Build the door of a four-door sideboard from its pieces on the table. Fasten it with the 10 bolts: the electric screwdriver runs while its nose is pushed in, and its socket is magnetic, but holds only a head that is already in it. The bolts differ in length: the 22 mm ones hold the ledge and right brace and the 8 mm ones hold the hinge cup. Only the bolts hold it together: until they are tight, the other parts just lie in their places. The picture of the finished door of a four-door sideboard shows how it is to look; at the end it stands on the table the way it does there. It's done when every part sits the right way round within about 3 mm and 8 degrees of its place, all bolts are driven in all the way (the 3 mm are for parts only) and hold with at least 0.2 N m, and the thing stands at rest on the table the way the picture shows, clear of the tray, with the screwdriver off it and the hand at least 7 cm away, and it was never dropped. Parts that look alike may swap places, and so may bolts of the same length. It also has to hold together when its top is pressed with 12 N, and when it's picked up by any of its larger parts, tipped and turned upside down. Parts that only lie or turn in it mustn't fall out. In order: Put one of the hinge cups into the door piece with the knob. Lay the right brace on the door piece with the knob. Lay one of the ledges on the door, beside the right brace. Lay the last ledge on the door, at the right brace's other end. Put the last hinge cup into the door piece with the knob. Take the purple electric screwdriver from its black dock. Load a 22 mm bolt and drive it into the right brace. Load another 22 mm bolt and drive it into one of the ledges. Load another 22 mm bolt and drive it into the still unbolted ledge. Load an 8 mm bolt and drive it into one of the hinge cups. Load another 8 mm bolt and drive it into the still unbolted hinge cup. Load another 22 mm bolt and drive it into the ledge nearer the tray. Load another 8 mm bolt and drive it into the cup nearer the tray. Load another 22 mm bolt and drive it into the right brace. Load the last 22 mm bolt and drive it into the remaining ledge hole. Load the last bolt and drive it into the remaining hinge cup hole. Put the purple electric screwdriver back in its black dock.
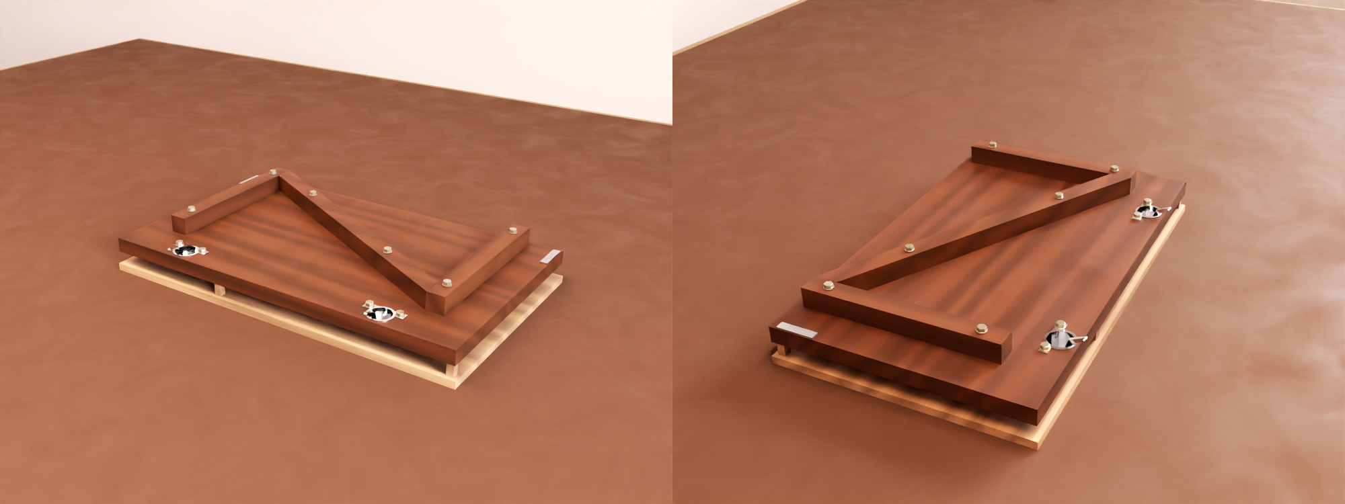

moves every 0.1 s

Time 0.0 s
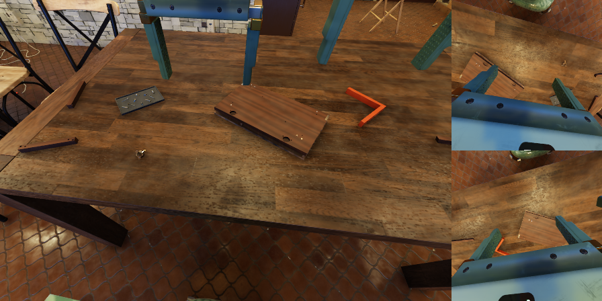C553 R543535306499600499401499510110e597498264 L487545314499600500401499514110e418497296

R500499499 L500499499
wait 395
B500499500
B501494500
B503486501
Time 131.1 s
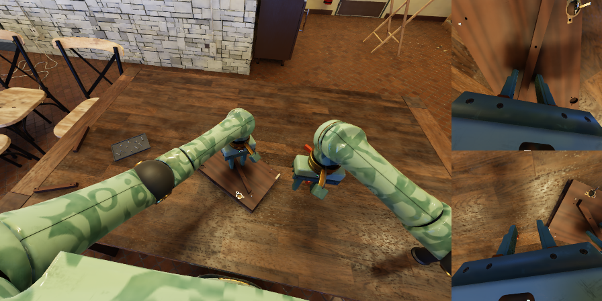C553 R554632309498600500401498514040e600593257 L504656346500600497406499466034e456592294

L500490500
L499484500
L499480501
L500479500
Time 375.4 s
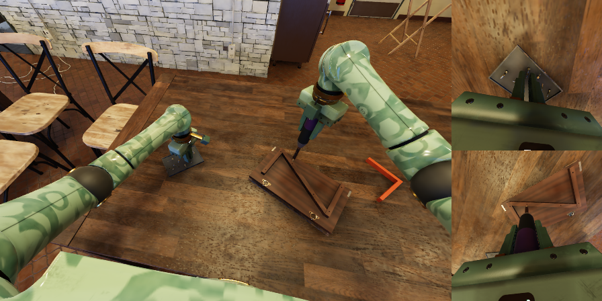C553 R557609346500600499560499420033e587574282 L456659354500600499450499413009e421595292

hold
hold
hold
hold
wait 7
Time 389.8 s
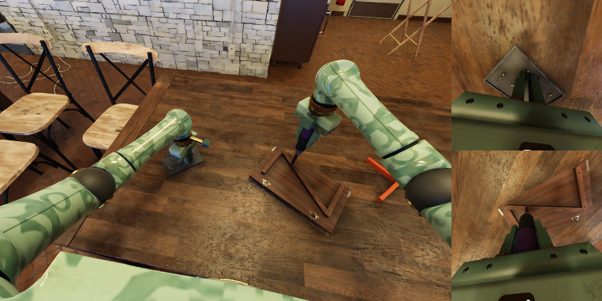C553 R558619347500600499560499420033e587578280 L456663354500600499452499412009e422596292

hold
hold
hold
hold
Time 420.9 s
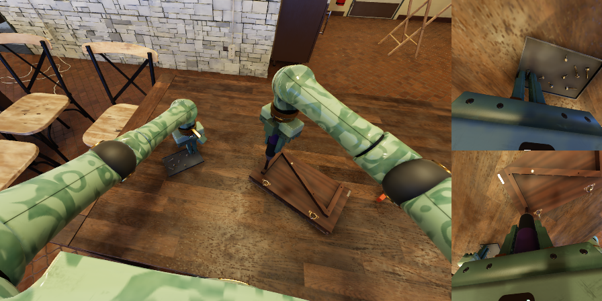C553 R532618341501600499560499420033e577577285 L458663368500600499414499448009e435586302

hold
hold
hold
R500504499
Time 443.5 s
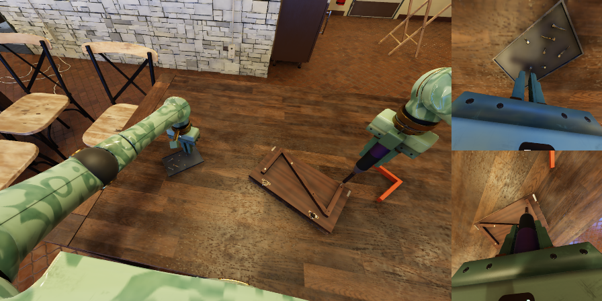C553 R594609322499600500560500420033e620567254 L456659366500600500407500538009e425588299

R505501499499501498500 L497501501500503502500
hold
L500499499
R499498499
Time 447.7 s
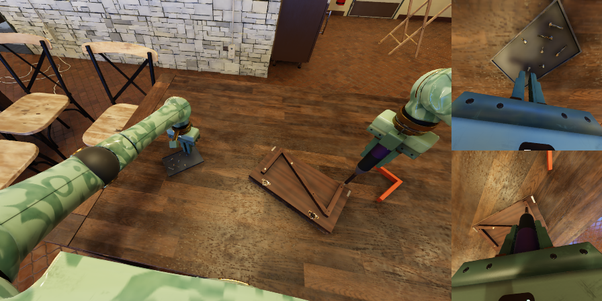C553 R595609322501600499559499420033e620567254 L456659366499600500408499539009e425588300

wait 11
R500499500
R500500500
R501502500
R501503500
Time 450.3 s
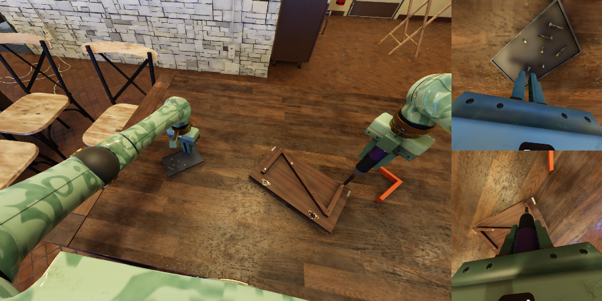C553 R595612323501600499559499420033e619569253 L456659366499600500408499539009e425588300

hold
hold
R499499499
hold
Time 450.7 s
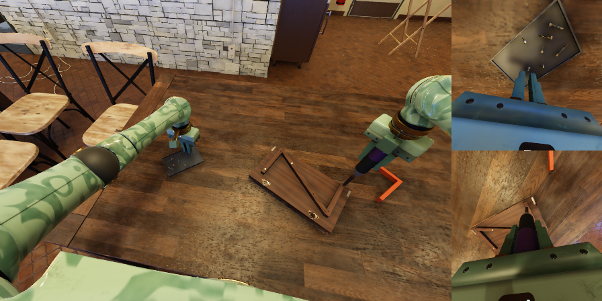C553 R595613322501600499559499420033e619569253 L456659366499600500408499539009e425588300

hold
R500499500
R500501500
R499502499
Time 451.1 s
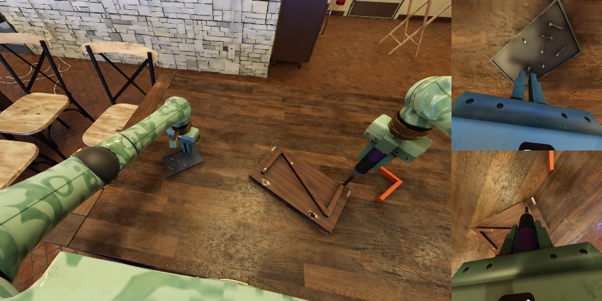C553 R595614323501600499559499420033e619570253 L456659366499600500408499539009e425588300

R500503499
R500503499
R500503500
R500503500
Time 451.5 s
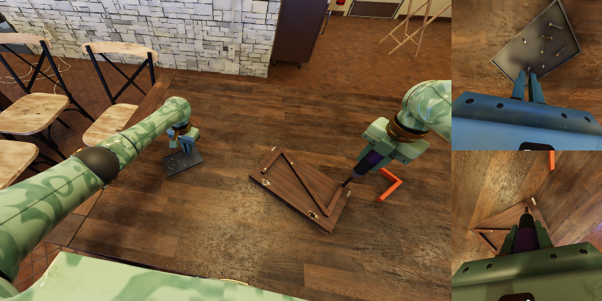C553 R595616323501600499559499420033e619571253 L456659366499600500408499539009e425588300

hold
hold
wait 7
R500499500
hold
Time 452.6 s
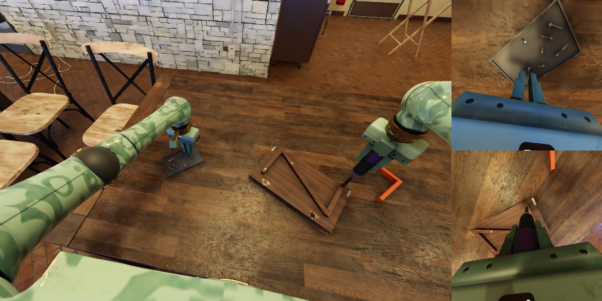C553 R595616323501600499559499420033e619571253 L456659366499600500408499539009e425588300

R500500499
hold
hold
hold
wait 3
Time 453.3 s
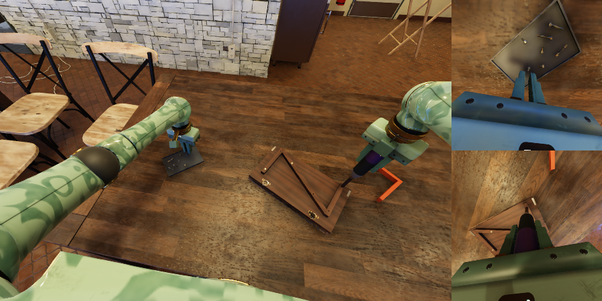C553 R595616323501600499559499420033e619571253 L456659366499600500408499539009e425588300

R500499500
R500498500
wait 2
R500499499
R500500500
hold
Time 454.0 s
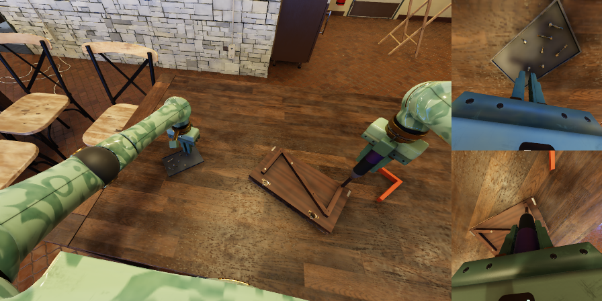C553 R595616323500600499559499420033e619571253 L456659366499600500408499539009e425588300

hold
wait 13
R500502499
R500503499
R500503499
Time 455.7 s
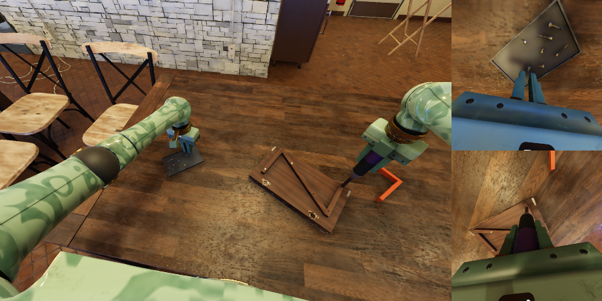C553 R595616323500600499559499420033e619571253 L456659366499600500408499539009e426588300

R500503500
hold
hold
hold
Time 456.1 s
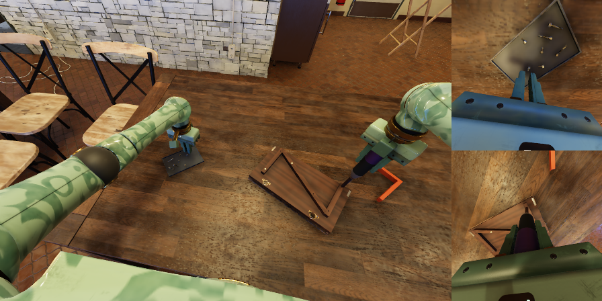C553 R595617323501600499559499420033e619571253 L456659366499600500408499539009e426588300

hold
hold
R500503499 L500500500
L500501500
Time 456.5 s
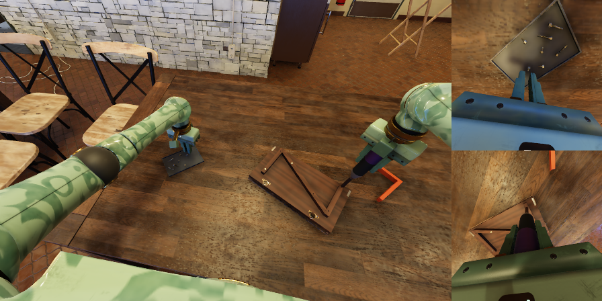C553 R595617323501600499559499420033e619571253 L456659366499600500408499539009e426588300

R500503500 L500502500
R500504500 L500504500
L499505500
L499505500
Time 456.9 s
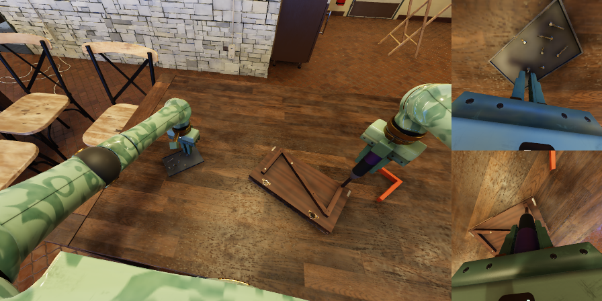C553 R595617323501600499559499420033e618571253 L455661366499600500408499539009e426588300

L500504499
R500504500 L500504500
L500504500
L500503500
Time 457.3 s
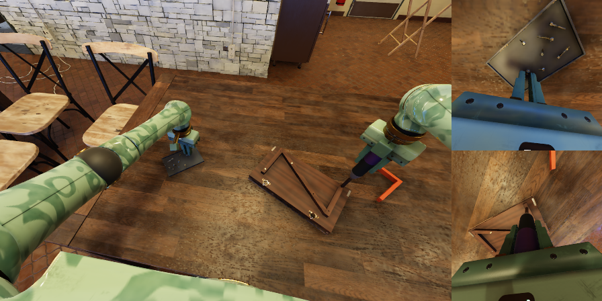C553 R595618323501600499559499420033e618572253 L455663366499600500408499539009e427588300

L500502499
R500504499 L500502500
L500501500
L500500500
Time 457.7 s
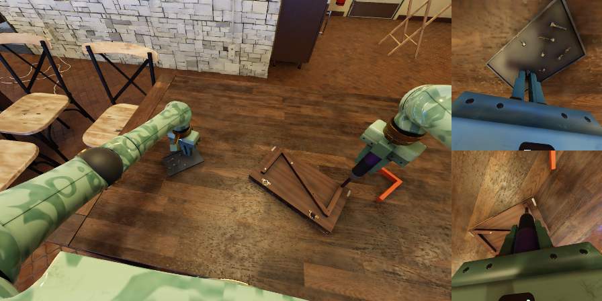C552 R595618323501600500559499420033e618572253 L455663366499600500408499539009e427588300

hold
hold
hold
hold
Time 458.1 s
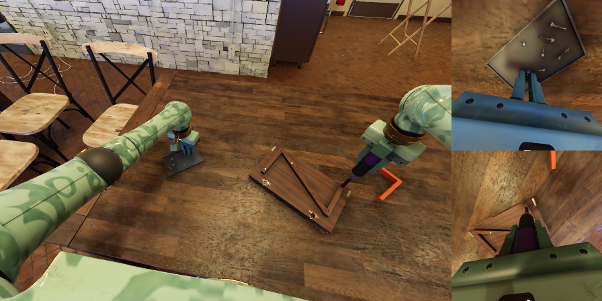C553 R595618323501600499559499420033e618572253 L455663366499600500408499539009e427588300

hold
hold
R500504500
hold
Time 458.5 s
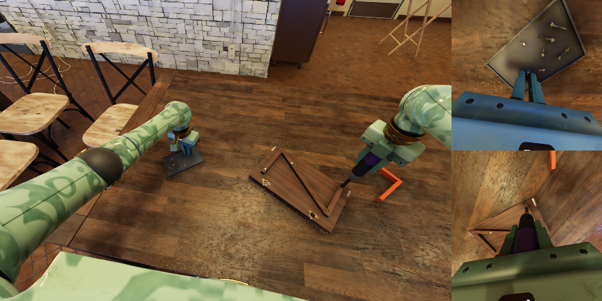C553 R595618323501600499559499420033e618572253 L455663366499600500408499539009e427588300

hold
hold
R500504500
hold
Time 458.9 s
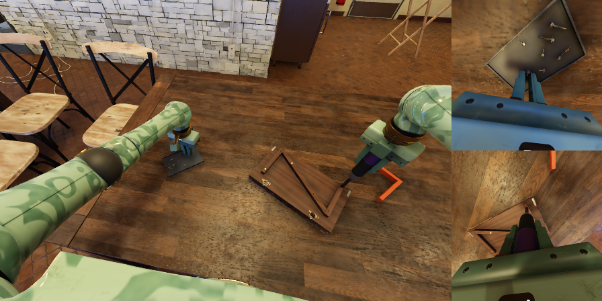C553 R595618323501600499559499420033e618572253 L455663366499600500408499539009e427588300

hold
R500504499
L500500500500500500491
R500504500
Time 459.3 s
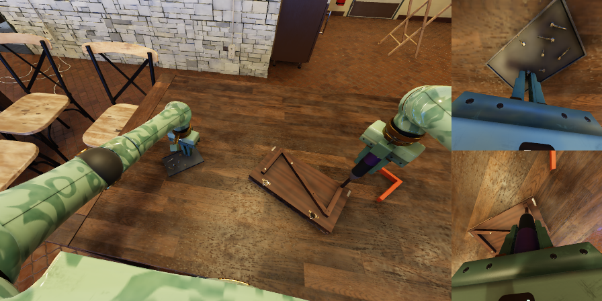C553 R595618323501600499559499420033e618572253 L455663366499600500408499539007e427588300

R500504500
hold
L500499500
L500495500
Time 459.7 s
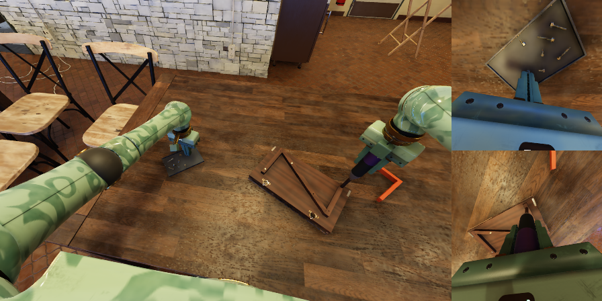C553 R595618323501600499559499420033e618572253 L455663366499600500408499539002e427588300

R500504500 L501491500
L502486499
R500504499 L502483499
L502485500
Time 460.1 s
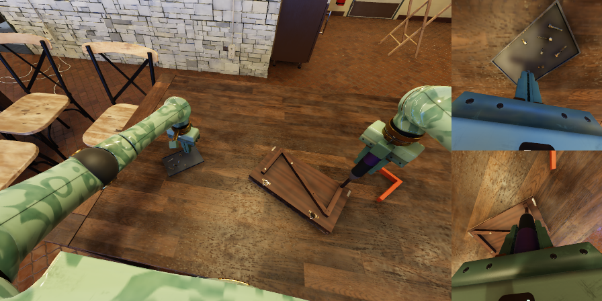C553 R595619323501600499559499420033e618572253 L456658365499600500408499539002e424588299

R500505500 L501490500
hold
hold
hold
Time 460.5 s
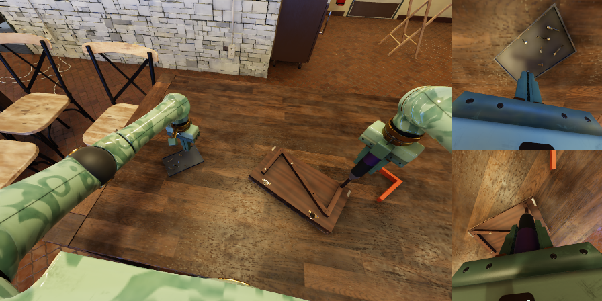C553 R595619323501600499559499420033e618572253 L456655365499600500408499539002e424588300

hold
hold
hold
hold
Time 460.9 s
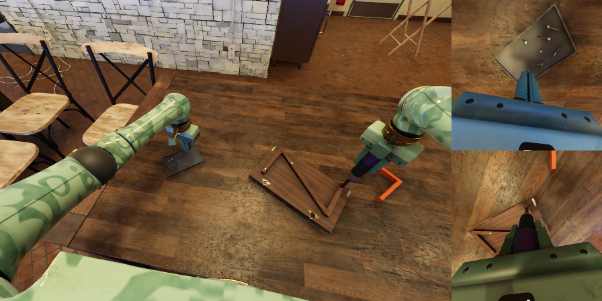C553 R595619323501600499559499420033e618572253 L456655365499600500408499539002e424588300

hold
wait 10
R500501499
R500498499
R502498496502500501500
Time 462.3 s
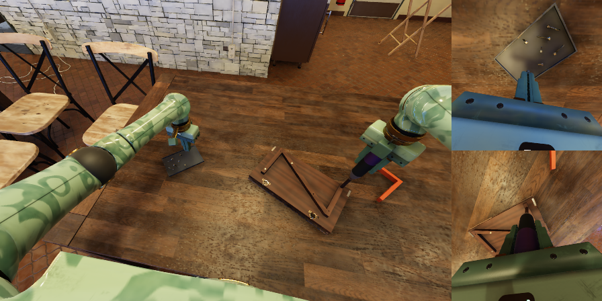C553 R595618322500600499559499420033e618572253 L456655365499600500408499539002e424588299

R505499493504500504500 L500499500
R507501490506500506500
R508502488507500506500
R508502488507500506500
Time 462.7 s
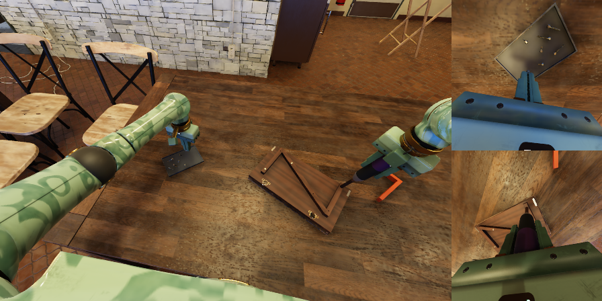C553 R598618319491599512559515421033e623572242 L456655365499600500408499539002e424588300

R509502488506500506500
R509503489506500506500
R509503489506500506500
R508504489506500506500
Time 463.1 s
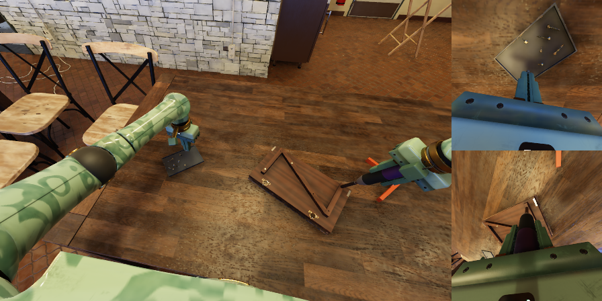C553 R602619314480595524556531423033e627569229 L456655365499600500408499539002e424588300

R507503491505500505500
R505499492503500503500
R504492494502500502500
R502485496
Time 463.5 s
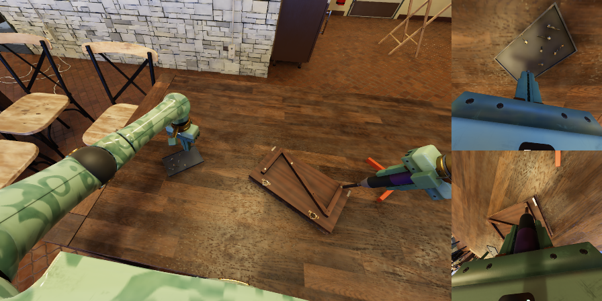C553 R604617311475592530554539425033e629565222 L456655365499600500408499539002e424588299

R501480498501500501500
R501481499
R500487499
R499493499
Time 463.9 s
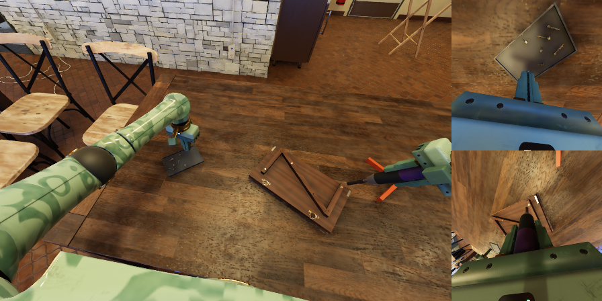C553 R604611311475592530554539425033e630561221 L456655365499600500408499539002e424587299

hold
R500498500
hold
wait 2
R500498499501500500500
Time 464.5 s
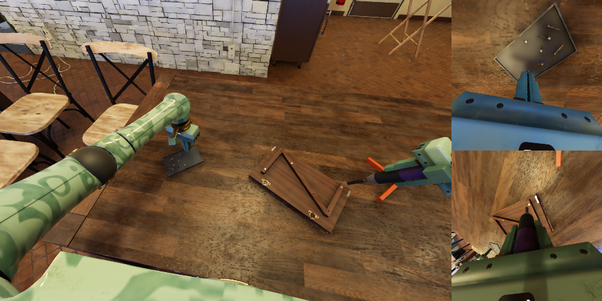C553 R604611311475592530554539426033e631561221 L456655365499600500408499539002e424588299

hold
hold
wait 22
L501499499501502500500
R499499500 L503498497503506501500
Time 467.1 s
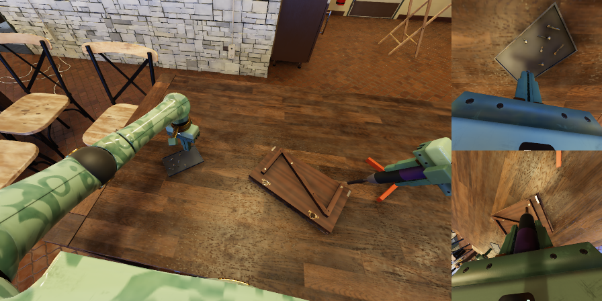C553 R604611311475592531554540426033e631561220 L456655365499600500408499540002e423588299

L506497495506513502500
L509496493508520504500
L512494492510525505500
L514494491512527506500
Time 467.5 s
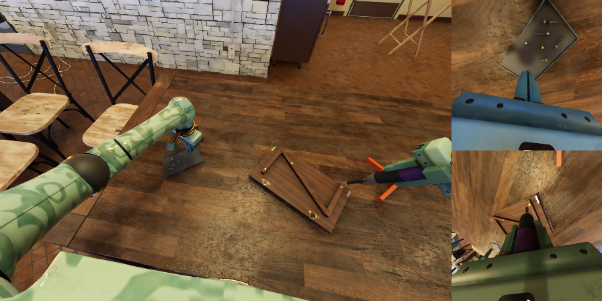C553 R604611311475592531554540426033e631561221 L460653363496599513423488563002e419591296

L514494490512528508500
L515495490512528510500
L515494491511528511500
L515493490511528512500
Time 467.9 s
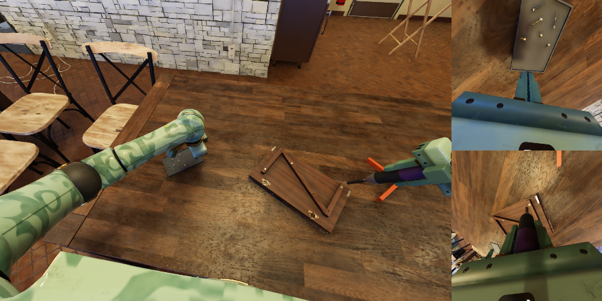C553 R604611311475592531554540426033e631561221 L468650359492594533458467585002e415593293

L515492490511527514500
L515492490511526516500
R496497501499500501500 L515492490510525517500
R489496502499501502500 L515492490510524517500
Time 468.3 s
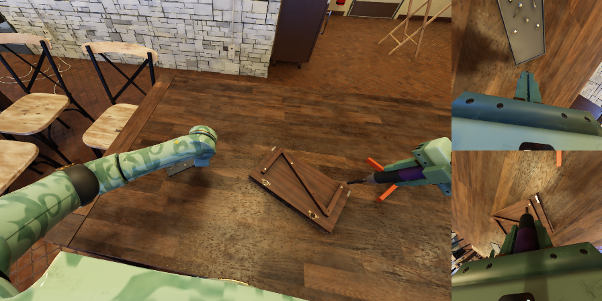C553 R604611311474592530554539425033e630561221 L475647355488585552504448586002e415593292

R478494505498502504500 L514492490510523519500
R466491508496503505500 L514493489510523520500
R457488510496503507500 L515493489510522521500e510498505
R452487510495503508500 L515492490509521522500
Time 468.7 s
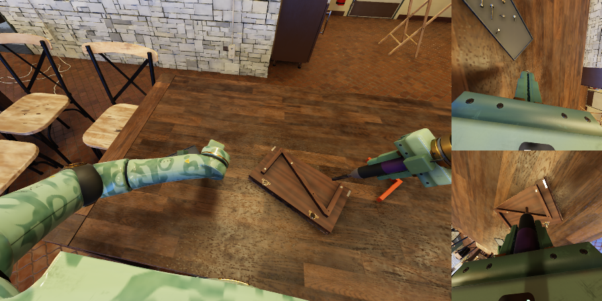C553 R591608315469591527548539421033e628567229 L482644350485572568547445568002e418593293

R451488510495504508500 L515492489509519524500
R451488510495504508500 L515492488509518525500
R450488511494503508500 L515491488509517525500
R450488511494503508500 L515491489508516526500
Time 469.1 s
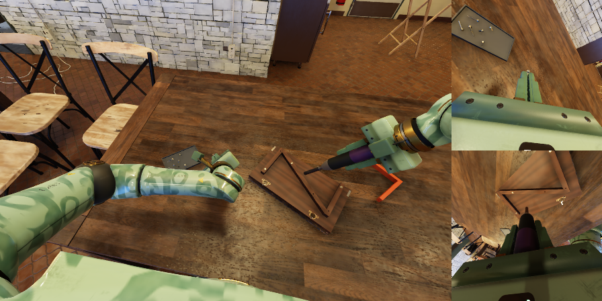C553 R569603319460589520539537416033e622572243 L488641345483556581581462544002e425594295

R451488512494504507500 L515491489508514527500
R451488511494504507500e478509534 L516491488508513528500e523501501
R451488510494503508500 L516491487508512528500
R451488510494503508500 L516490488508511529500
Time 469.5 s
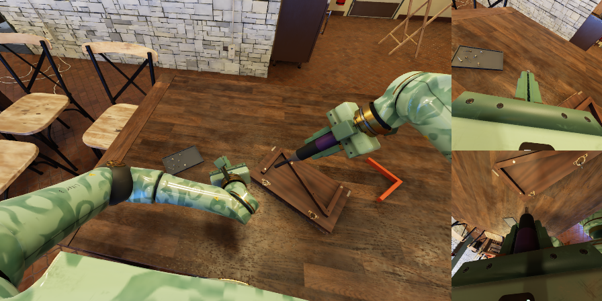C553 R548599324452586514531532410033e613576258 L494637340481538591597496522002e435595294

R454487509494504507500 L516491487508510529500
R457487508494503506500 L516491487508508530500
R467490506496502505500 L514491487508506529500
R478493505498502504500 L513492487507505526500
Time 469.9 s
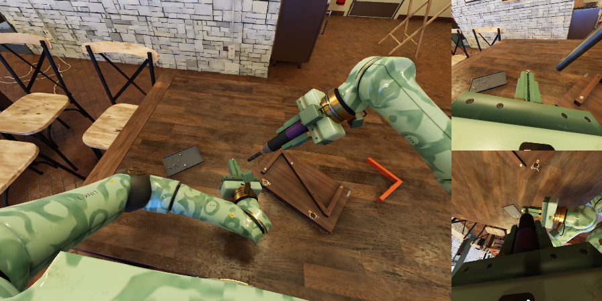C553 R530595328445583508525526407033e604575269 L501633335480518596592538512002e445597291

R489496502499501502500 L511494490505504520500
L507496494503502514500
L503498497502501507500
hold
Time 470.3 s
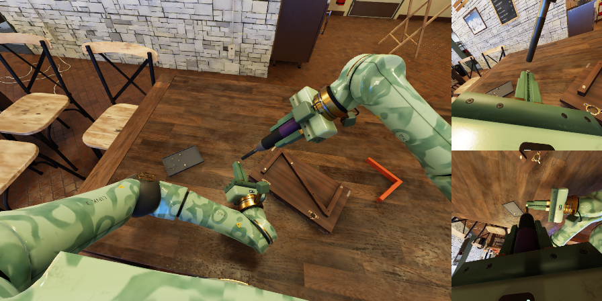C553 R527594328444582508524525406033e602575271 L503632332481508598582557512002e449598289

hold
L500500500500500500500
hold
L500499499
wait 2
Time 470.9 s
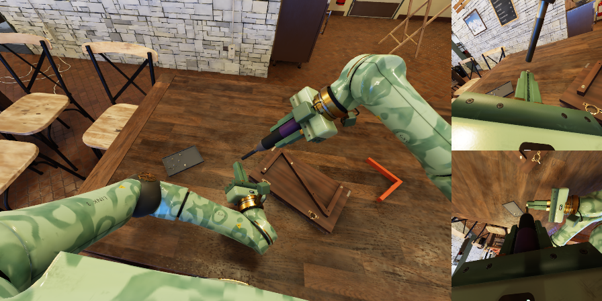C553 R527594328444582508524525406033e602575271 L504632332481508598581557512002e449598289

hold
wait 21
L500497500
L501494500
L502491499
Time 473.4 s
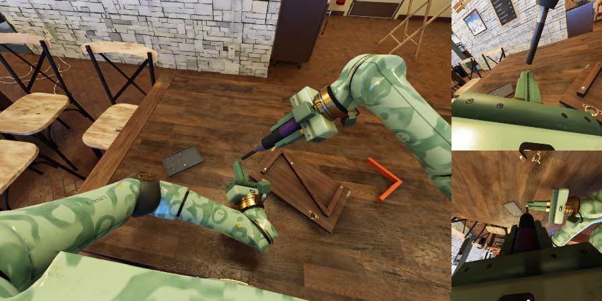C553 R527594328444582508524525406033e602575271 L504630332481508598581557511002e449598290

L503489498499501500500
L503491499
L503493500e499502498
L502495499
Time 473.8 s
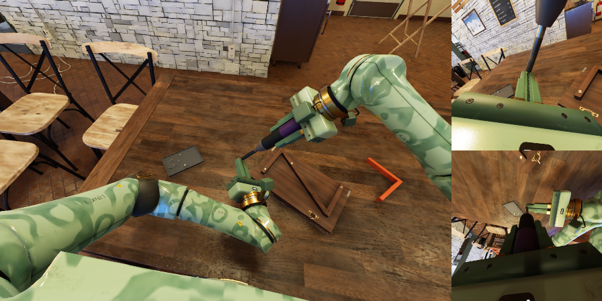C553 R527594328444582508524525406033e602575271 L505627332481509598581557510002e448598290

L501497498
L501498499500502500500
L502498499498504501500
R499499500 L501497499497504501500
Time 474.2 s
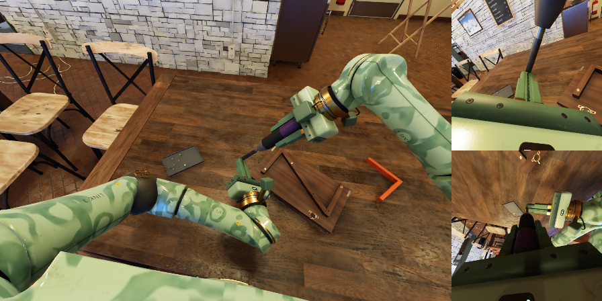C553 R527594328444582508524525406033e602575271 L506626332485511598581558506002e447597291

L501496499498503500500
L502496499501500500500
L502497499505496499500
L502497499506494499500
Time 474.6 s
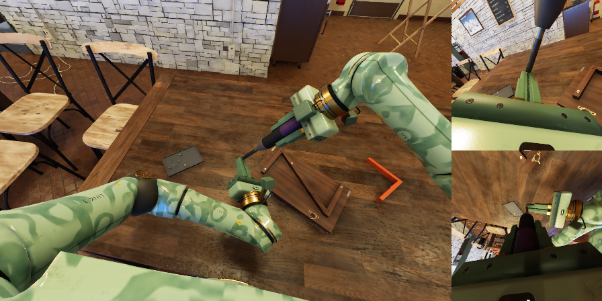C553 R527594328444583508524525406033e602575271 L506626332482509598581557510002e448598290

L501497499506493499500e510511484
L500499499503497499500
L500499499499503500500
L500499499498505501500
